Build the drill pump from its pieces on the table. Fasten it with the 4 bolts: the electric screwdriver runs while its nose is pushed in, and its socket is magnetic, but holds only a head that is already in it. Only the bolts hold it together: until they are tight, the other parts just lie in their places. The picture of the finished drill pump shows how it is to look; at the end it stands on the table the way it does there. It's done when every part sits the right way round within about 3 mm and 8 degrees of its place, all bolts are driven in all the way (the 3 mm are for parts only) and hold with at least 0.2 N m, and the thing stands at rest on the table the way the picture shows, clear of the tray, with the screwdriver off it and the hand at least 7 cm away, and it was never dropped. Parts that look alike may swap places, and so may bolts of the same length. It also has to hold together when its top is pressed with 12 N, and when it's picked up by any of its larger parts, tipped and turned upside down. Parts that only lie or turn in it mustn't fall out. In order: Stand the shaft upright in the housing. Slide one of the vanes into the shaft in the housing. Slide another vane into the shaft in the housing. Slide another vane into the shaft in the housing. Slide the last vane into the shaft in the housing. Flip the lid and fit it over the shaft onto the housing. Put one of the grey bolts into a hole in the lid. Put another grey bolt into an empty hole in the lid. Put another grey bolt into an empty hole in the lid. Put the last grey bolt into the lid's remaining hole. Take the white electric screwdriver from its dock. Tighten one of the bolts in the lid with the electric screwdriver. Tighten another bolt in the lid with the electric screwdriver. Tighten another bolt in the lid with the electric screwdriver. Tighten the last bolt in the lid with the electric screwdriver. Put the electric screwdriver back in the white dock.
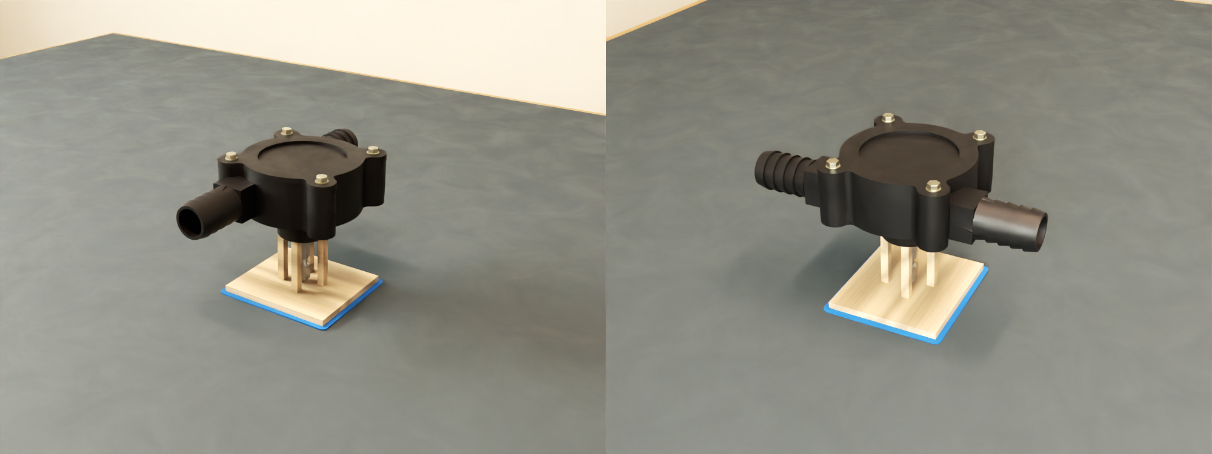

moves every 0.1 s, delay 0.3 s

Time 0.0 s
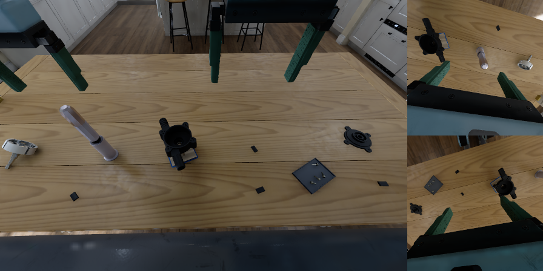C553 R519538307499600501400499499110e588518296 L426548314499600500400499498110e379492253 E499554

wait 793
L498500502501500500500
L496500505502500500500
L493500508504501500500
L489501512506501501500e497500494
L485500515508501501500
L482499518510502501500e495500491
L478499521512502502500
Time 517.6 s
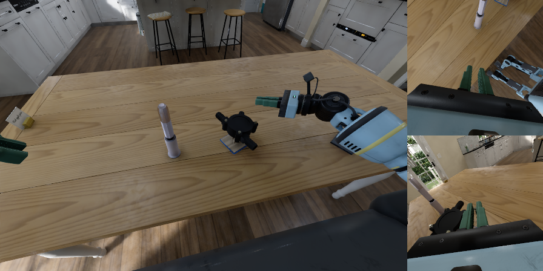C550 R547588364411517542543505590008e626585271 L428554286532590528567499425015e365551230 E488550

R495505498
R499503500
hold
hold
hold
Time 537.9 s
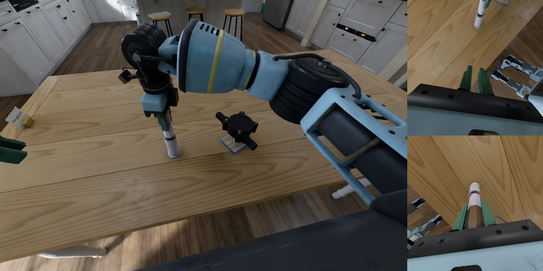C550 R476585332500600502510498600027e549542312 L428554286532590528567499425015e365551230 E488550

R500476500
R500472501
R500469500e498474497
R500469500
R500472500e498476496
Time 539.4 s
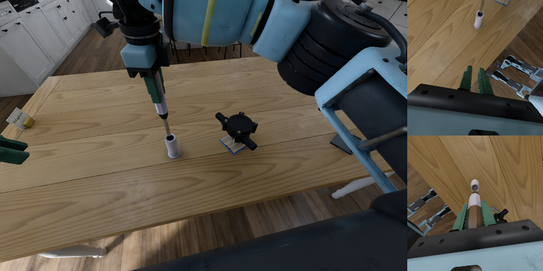C550 R471558334500600501509499600027e542522312 L423553289532590528567499425015e361550232 E488550

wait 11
R501499500
R506497501
R513493504e512492501
R522488508e521484501
R531485510 Le500500500
R540484513e534490502
R545486514e539486499
R546484515e540483496
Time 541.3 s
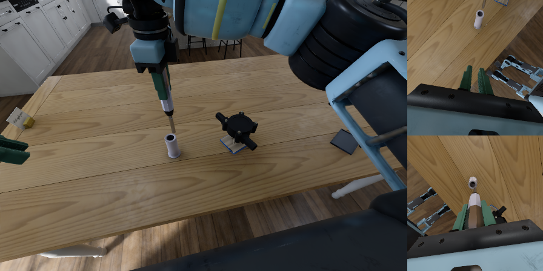C550 R478554337500600502509498600027e551518313 L423553289532590528567499426015e361549231 E488550

R547494514500500500500
R547500514
R544505514
R536508512
R527506509
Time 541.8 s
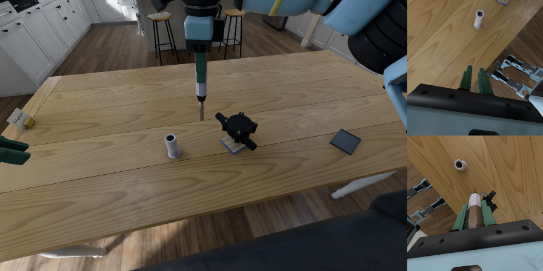C550 R503549345500600502509498600027e572514312 L423553289532590528567499425015e361550232 E488550

R516504506501500500500
R508503503
hold
hold
hold
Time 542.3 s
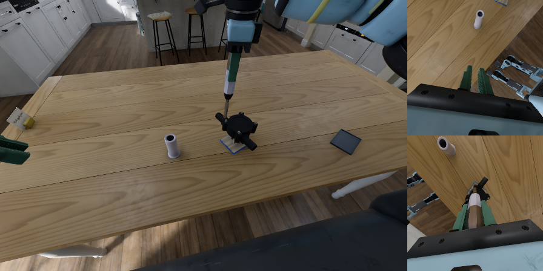C550 R518553350500600502509498600027e583518311 L423553289532590528567499425015e360550231 E488550

hold
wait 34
R500500500
R500502499499500500500
R500505498
R500506499
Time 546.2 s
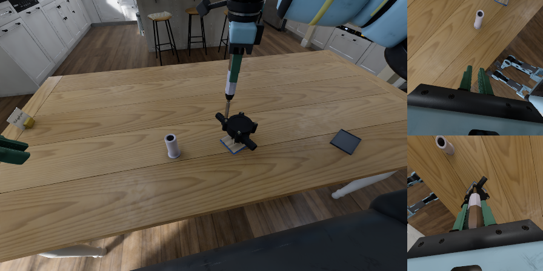C550 R519553350500600502509498600027e583518311 L423553289532590528567499425015e361550231 E488550

R500506500
R500506500
R500506500
R500507500
R500506500
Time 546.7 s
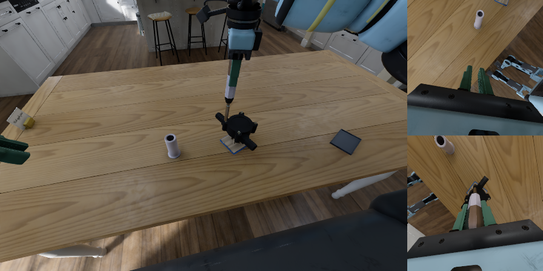C550 R519556350500600502509498600027e583519311 L423553289532590528567499425015e361550231 E488550

R500506500
R500506500
R500507499
hold
hold
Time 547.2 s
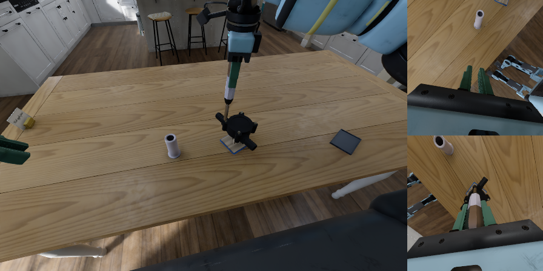C550 R519557350500600503510497599027e584520311 L423553289532590528567499425015e361550232 E488550

R499508499
hold
hold
hold
hold
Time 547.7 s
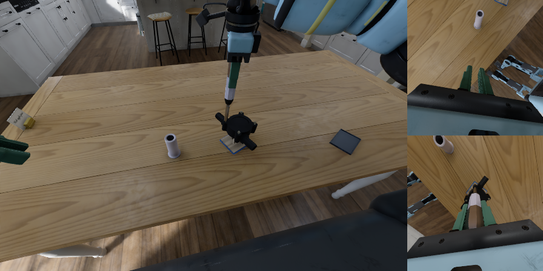C550 R519558350500600503510497600027e583520312 L423553289532590528567499425015e360550232 E488550

R499506500
R499507500
R499507500
hold
R499508501
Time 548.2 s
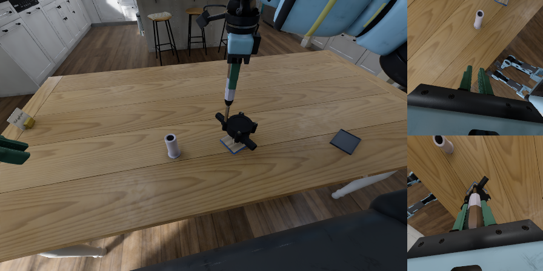C550 R519558350501600502510498600027e584520312 L423553289532590528567499425015e361550232 E488550

hold
hold
hold
hold
R499508500
